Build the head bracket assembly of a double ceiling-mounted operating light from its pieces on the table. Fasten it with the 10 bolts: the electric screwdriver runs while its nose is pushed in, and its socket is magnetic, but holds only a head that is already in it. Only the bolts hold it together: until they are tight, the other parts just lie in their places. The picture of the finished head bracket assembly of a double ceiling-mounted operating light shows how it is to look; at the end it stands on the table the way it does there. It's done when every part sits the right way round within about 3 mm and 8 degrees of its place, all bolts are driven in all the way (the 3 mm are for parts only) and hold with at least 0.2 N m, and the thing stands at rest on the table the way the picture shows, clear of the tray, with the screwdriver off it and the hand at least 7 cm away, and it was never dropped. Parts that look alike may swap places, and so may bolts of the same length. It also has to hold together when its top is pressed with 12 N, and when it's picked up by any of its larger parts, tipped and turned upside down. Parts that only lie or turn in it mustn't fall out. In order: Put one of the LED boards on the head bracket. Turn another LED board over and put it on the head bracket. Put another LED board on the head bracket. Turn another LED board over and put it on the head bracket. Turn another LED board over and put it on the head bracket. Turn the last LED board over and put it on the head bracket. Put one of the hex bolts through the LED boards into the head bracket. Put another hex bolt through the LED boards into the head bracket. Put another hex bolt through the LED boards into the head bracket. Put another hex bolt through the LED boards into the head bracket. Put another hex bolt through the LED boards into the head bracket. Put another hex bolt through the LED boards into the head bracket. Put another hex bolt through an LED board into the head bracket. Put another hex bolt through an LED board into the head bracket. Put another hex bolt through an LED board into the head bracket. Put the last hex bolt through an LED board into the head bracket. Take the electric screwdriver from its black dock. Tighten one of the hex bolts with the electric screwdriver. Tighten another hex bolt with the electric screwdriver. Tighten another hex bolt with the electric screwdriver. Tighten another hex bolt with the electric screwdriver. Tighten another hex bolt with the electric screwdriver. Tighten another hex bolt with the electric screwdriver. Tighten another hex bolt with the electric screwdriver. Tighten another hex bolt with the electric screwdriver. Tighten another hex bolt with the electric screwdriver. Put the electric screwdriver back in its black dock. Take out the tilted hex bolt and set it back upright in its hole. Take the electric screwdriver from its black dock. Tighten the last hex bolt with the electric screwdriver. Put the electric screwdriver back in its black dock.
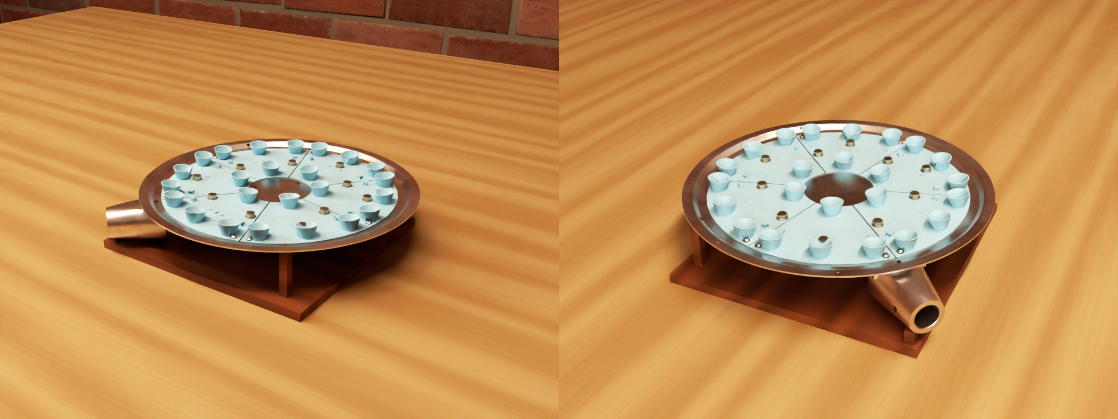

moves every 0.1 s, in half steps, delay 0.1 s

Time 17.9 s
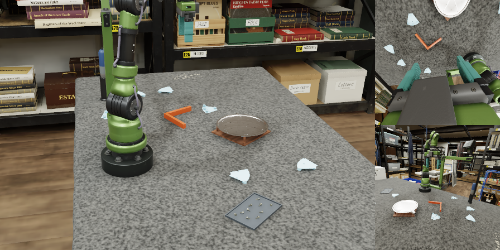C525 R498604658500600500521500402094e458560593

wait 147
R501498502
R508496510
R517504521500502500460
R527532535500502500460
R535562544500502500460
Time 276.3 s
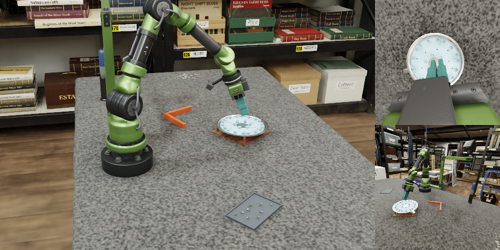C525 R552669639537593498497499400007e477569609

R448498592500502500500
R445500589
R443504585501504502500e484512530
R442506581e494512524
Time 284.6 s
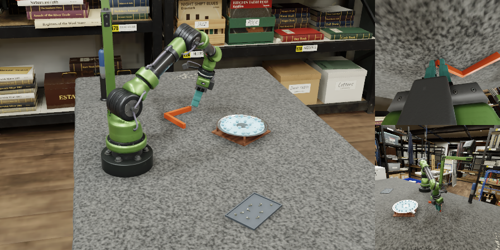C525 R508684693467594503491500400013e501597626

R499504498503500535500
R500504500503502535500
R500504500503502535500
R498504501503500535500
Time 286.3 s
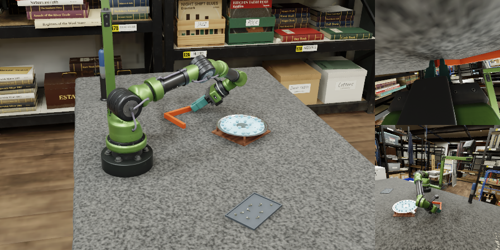C525 R506688693422562508490500400013e511622629

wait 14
R498500501
hold
hold
hold
hold
hold
hold
hold
R500500500500500500496
hold
hold
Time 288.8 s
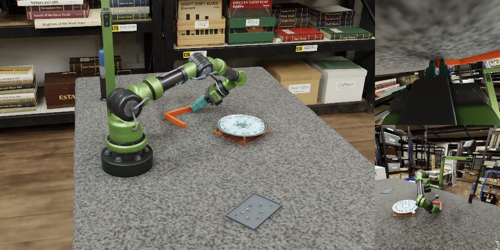C525 R506688693422562508490500400013e510622630

hold
R500500500500500500497
hold
hold
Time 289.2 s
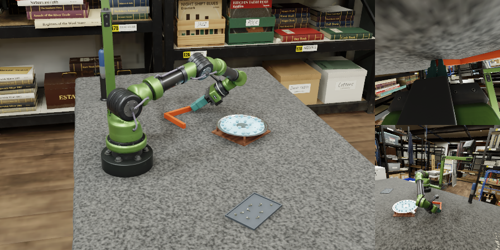C525 R506688693422562508490500400006e510622630

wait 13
R500498500
R502488499
R505474496499500498500
R516460485497500488500
R528452472497500477500
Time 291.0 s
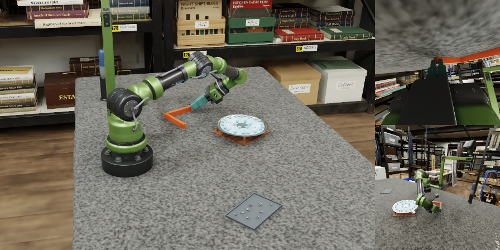C525 R507685693422562508490500400006e510620629

R539452459497498467500
R547460449496498458500
R548470447495498455500
R549478444495498455500
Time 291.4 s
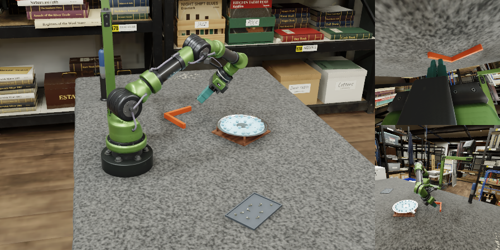C525 R514675685439579506491501400006e507601623

R550482446495496455500
R550484446495496455500
R547486445497498454500
R544488444497498454500
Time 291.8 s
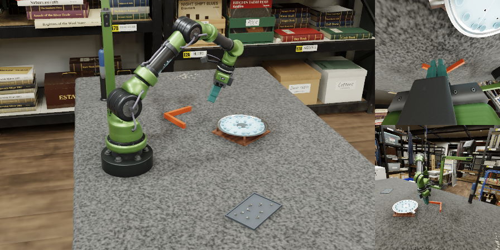C525 R525671673469595502493500400006e498585616

R544490442495498455500
R544494442495498455500
R545498441497498454500
R544504444498498456500
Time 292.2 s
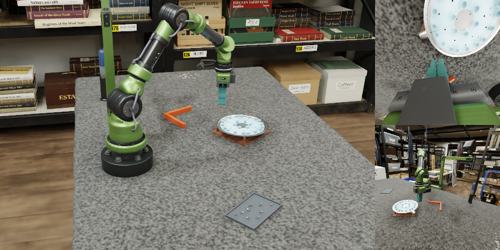C525 R535669660503600499494500400006e488574609

R540516448498498458500
R531526453499498464500
R519532471499498477500
R508530488498498490500
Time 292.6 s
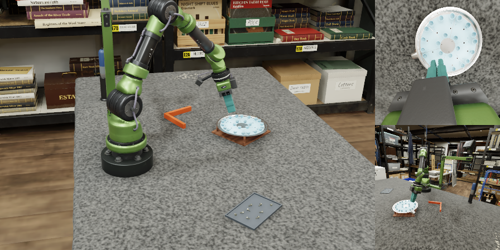C525 R543673648534594499496500400006e480570607

R502520495499500496500
hold
hold
hold
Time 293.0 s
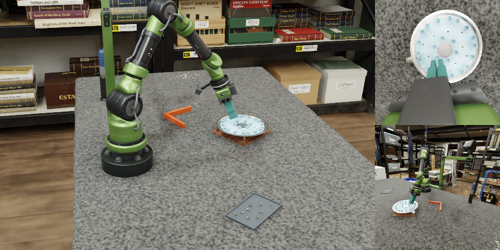C525 R544677647539592498496500400006e480570609

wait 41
R500504500497502499500
R502510499495504498500
R503510501497504497500
R501506502497504499500
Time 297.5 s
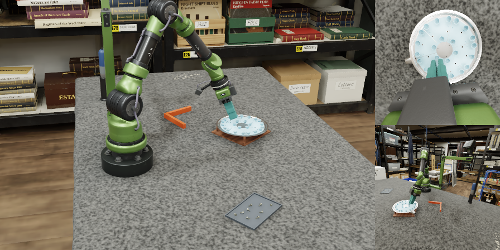C525 R545678647539592496495498400006e480571611

R500504500
hold
hold
hold
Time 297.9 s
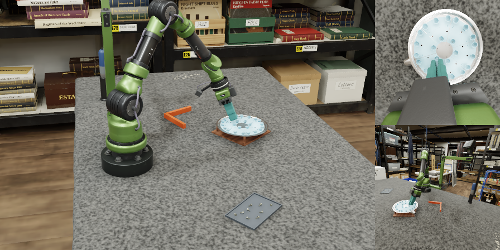C525 R545679647539592494493497400006e481572612

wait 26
R500500500500498500500
R500500500500494504500
R500502500501492508500
R500502500500496506500
R500500500
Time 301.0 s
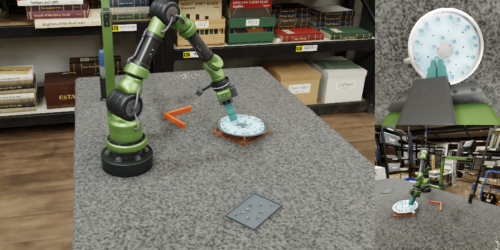C525 R545679647536593496497497400006e482572611

hold
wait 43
R500502500
R500504500
R500506500
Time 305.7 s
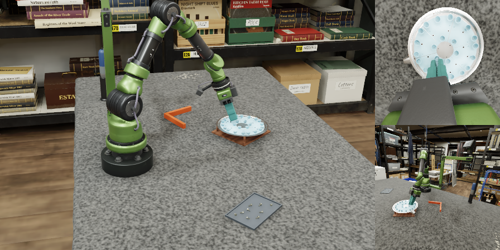C525 R545679647536593496497496400006e482572611

R500506500
R500504500
R500502500
R500502500
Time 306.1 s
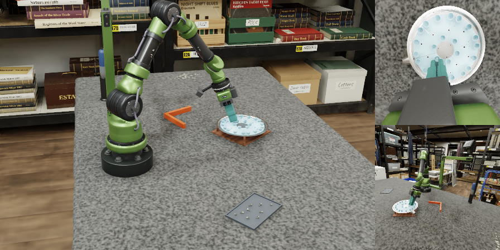C525 R545680647536593496497496400006e483573611

R500502500
R500502500
hold
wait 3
Re492500507
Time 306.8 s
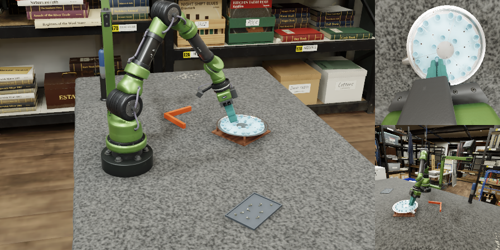C525 R545681647536593495497496400006e483573612

hold
hold
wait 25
R500500500501500502506
hold
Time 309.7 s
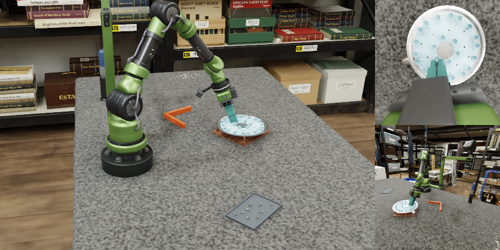C525 R545681647536593495497496400006e482573613

hold
hold
hold
hold
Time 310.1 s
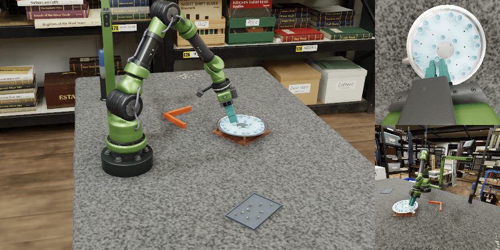C525 R545681647535593496497497400012e482573612

hold
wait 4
Re494500507
hold
hold
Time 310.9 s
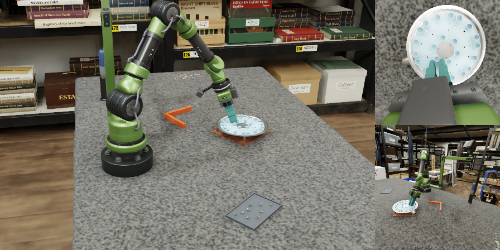C525 R545681647535593496497497400012e482573613

hold
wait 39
R500496500
R500484500
R504468494500498500500
